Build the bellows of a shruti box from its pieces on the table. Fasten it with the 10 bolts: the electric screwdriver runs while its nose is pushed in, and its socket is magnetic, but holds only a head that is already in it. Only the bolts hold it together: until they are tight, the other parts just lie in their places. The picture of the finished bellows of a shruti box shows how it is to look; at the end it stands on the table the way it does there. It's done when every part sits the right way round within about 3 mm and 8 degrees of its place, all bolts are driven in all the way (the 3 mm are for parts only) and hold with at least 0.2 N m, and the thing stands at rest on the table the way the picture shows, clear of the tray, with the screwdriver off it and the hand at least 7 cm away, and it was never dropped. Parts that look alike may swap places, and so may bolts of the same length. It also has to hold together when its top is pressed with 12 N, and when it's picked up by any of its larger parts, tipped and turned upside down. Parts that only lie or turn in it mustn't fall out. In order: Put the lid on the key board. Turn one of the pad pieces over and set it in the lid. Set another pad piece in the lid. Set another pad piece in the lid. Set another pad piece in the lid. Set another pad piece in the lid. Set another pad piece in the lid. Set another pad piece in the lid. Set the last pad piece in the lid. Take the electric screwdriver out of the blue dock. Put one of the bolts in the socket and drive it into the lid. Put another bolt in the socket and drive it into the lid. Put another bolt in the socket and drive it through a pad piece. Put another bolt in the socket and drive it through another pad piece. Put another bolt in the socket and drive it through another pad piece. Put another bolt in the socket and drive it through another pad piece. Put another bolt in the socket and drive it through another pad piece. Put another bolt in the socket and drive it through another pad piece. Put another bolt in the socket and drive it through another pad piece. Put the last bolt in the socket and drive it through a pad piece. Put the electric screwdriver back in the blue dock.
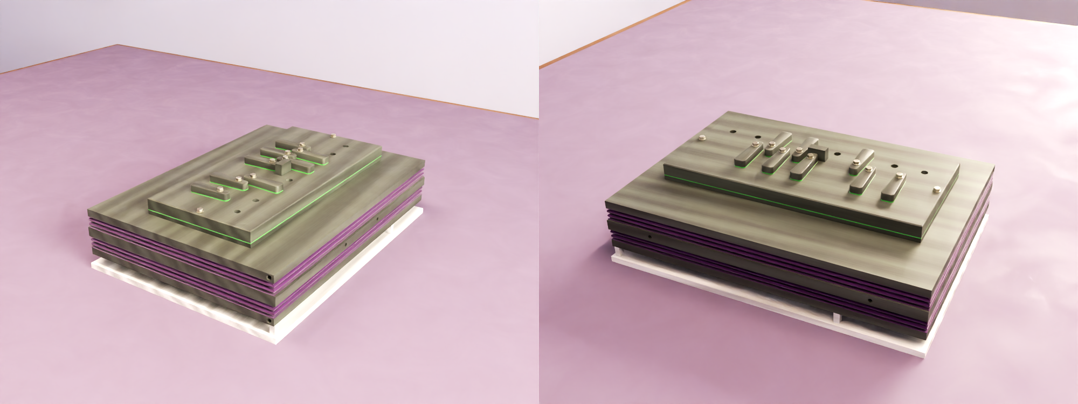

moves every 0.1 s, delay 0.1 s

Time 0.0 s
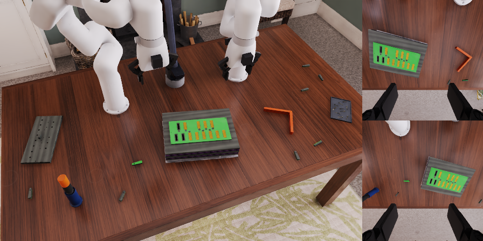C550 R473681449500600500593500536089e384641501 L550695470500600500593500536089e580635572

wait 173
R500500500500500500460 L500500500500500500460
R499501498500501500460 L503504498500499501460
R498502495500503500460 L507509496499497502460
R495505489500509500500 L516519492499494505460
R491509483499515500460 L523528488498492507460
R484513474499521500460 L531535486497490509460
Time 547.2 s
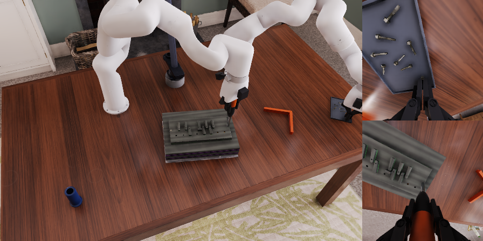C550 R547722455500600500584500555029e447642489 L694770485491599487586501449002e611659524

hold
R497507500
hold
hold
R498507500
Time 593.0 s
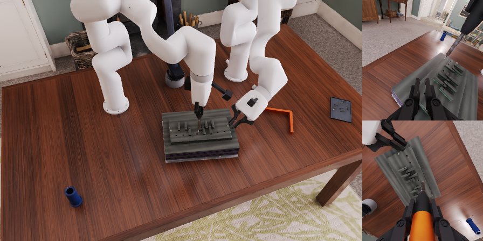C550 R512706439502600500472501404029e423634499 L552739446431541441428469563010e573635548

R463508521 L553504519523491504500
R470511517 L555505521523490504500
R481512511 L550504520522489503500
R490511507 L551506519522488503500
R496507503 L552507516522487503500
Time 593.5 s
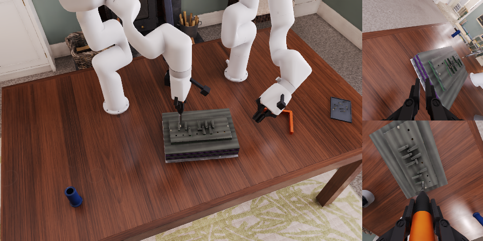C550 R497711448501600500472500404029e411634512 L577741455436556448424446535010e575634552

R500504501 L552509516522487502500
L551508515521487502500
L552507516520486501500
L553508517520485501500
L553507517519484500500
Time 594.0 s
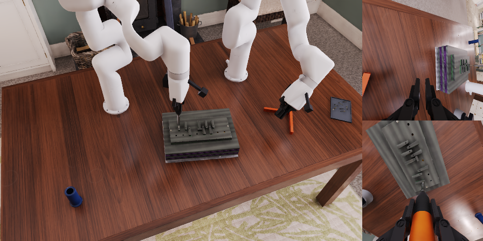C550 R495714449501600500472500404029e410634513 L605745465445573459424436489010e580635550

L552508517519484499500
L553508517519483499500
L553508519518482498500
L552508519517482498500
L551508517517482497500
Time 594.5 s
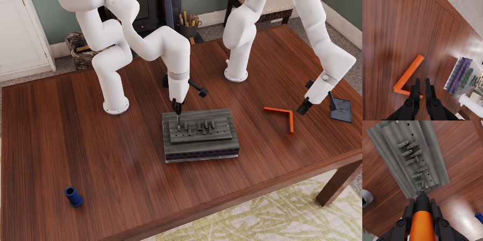C550 R495714449501600500472500404029e410634513 L630749474454584470432445451010e589638545

L548510517516482497500
L548511518516481496500
L548512519515481496500
L547513517514481495500
L550514518514480494500
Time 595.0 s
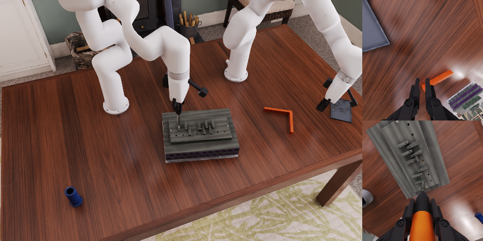C550 R495714449501600500472500404029e410634513 L658754485468593484455470416010e598643539

L550513517513480494500
L548514515512481494500
L544515513511482493500
L534516511509486494500
L522514508505491496500
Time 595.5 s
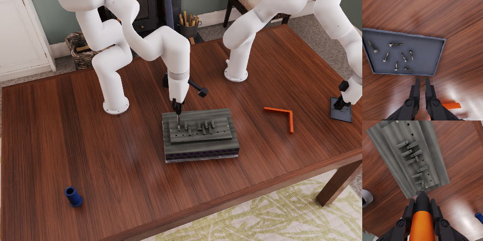C550 R495714449501600500472500404029e410634513 L681761493479598496484492402010e608652530

L513510506503495497500
L506506502
hold
L500501499500500500500
hold
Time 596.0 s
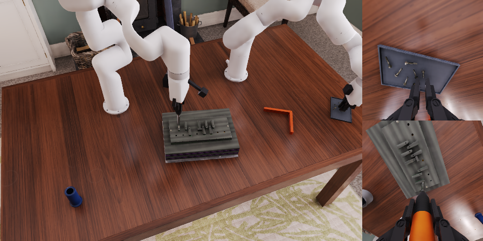C550 R495714449501600500472500404029e410634513 L690766496485599501496500400010e611656528

hold
hold
hold
hold
hold
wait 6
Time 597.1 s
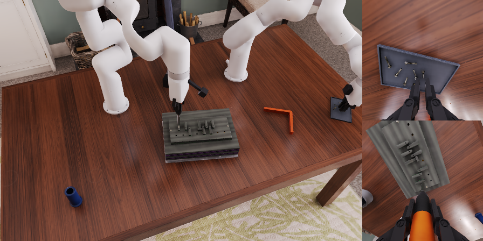C550 R495714449501600500472500404029e410634513 L690767496485599501496500400010e611656528

hold
hold
hold
hold
hold
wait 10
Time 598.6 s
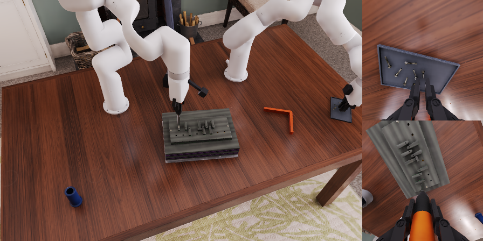C550 R495714449501600500472500404029e410634513 L690767496485599501496500400010e611656528

hold
hold
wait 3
L501502500
L501503499500500501500
L501505499
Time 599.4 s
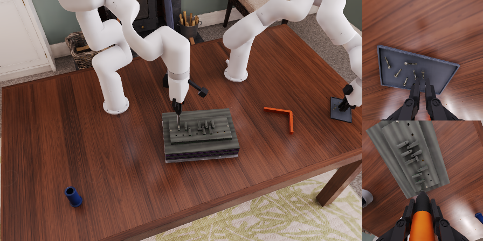C550 R495714449501600500472500404029e410634513 L690767496485599501496500400010e611656528

L501506499
L500507501
L500506501
L500504500
L500504500
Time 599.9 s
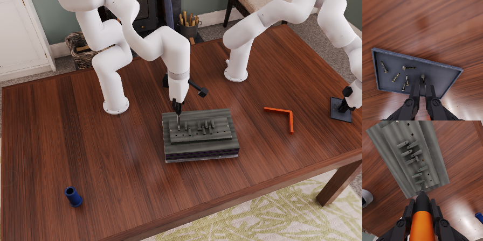C550 R495714449501600500472500404029e410634513 L691770496484599501496500400010e612658527

L499504500
L500500500
hold
hold
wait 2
L500500500500500500495
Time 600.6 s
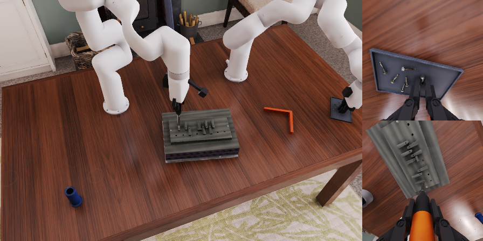C550 R495714449501600500472500404029e410634513 L691770496484599501496500400010e613658527

L500500500500500500495
L500500500500500500495
hold
L500500500500500500495
hold
hold
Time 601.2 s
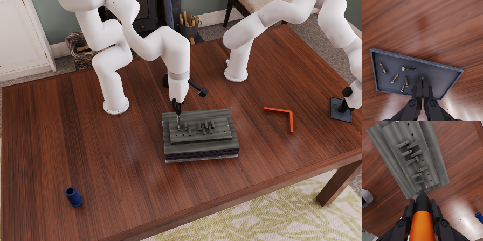C550 R495714449501600500472500404029e410634513 L691770496484599501496500400003e613658527

hold
hold
hold
hold
hold
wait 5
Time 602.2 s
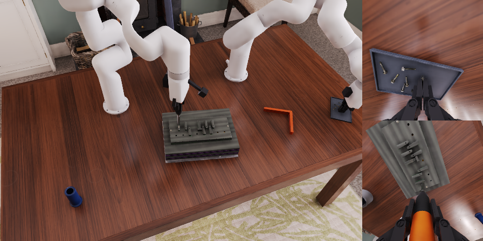C550 R495714449501600500472500404029e410634513 L691770496484599501496500400002e613658527

hold
hold
hold
hold
hold
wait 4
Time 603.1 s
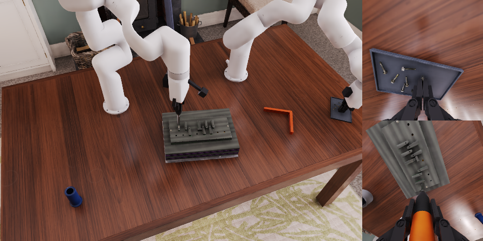C550 R495714449501600500472500404029e410634513 L691770496484599501496500400002e613658527

hold
hold
hold
hold
hold
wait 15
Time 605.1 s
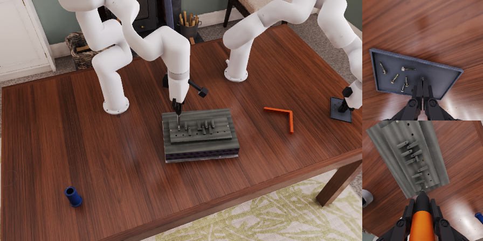C550 R495714449501600500472500404029e410634513 L691770496484599501496500400002e613658527

hold
hold
hold
hold
hold
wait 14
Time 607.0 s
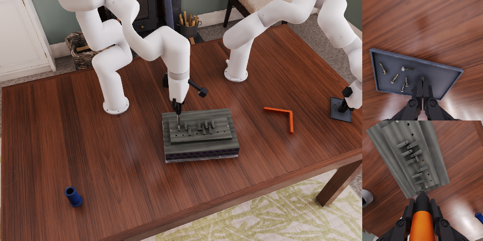C550 R495714449501600500472500404029e410634513 L691770496484599501496500400002e613658527

hold
hold
hold
hold
hold
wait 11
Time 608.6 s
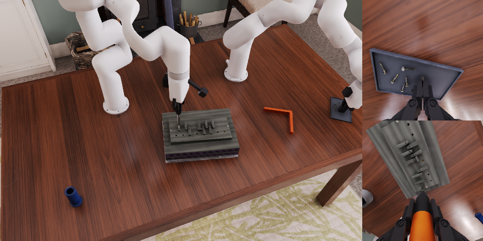C550 R495714449501600500472500404029e410634513 L691770496484599501496500400002e613658527

hold
hold
hold
hold
hold
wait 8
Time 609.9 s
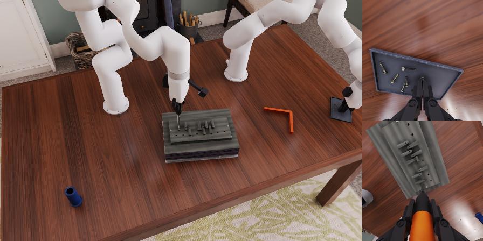C550 R495714449501600500472500404029e410634513 L691770496484599501496500400002e613658527

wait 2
R501500500
R501501500
R501502500
R500502500
R500502500
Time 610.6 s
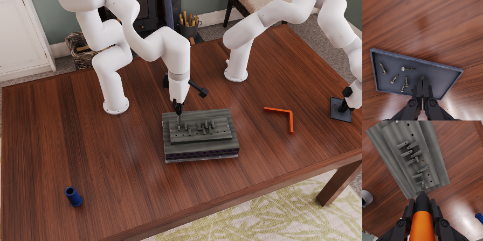C550 R495715449501600500472500404029e410634512 L691770496484599501496500400002e613658527

R500502500
R500502500
R500502500
R500499500
hold
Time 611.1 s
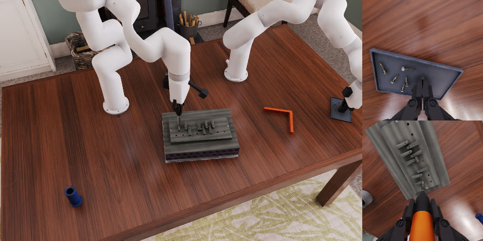C550 R495716449501600500472500404029e411634512 L691770496484599501496500400002e613658527

hold
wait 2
R500499500
R500500500
hold
hold
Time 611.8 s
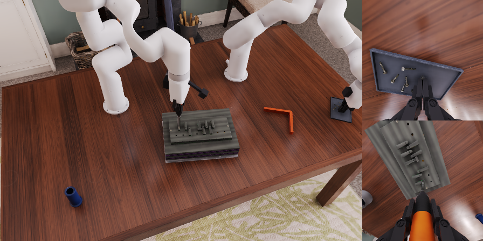C550 R495716449501600500472500404029e411634512 L691770496484599501496500400002e613658527

hold
hold
hold
hold
hold
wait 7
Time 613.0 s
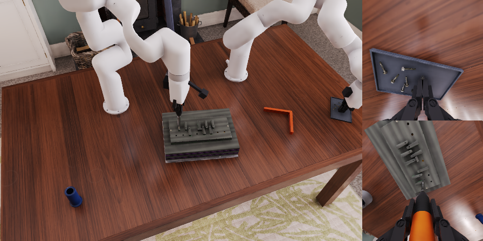C550 R495716449501600500472500404029e411634512 L691770496484599501496500400002e613658527

hold
hold
hold
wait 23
R500500500
hold
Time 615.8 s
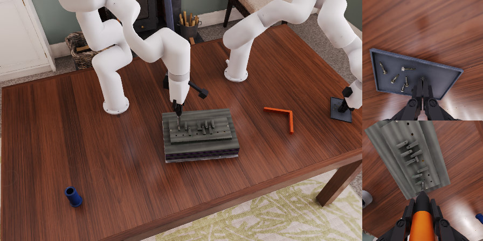C550 R495716449501600500472500404029e411634512 L691770496484599501496500400002e613658527

R500501500
R500502500
R500503500
R500503500
R500503500
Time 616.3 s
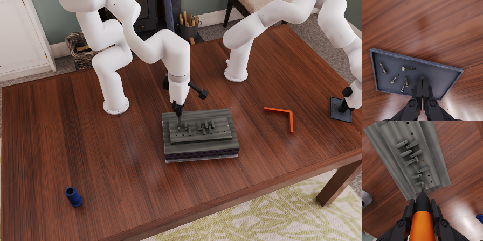C550 R495717449501600500472501404029e411634512 L691770496484599501496500400002e613658527

R500503500
R500502500
R500501500
R500501500
R500501500
R500502500
R500499500
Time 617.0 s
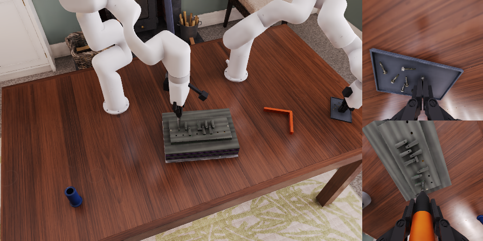C550 R495719449501600500472501404029e411634512 L691770496484599501496500400002e613658527

hold
hold
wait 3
R500500500
hold
hold
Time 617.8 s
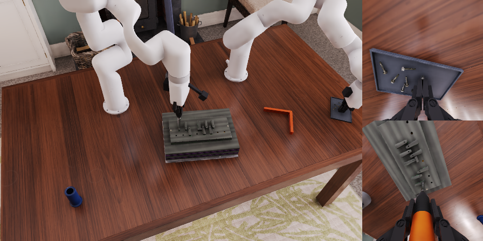C550 R495719449501600500472501404029e411634512 L691770496484599501496500400002e613658527

hold
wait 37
R500499499
R500497499
R500496500
R500496500
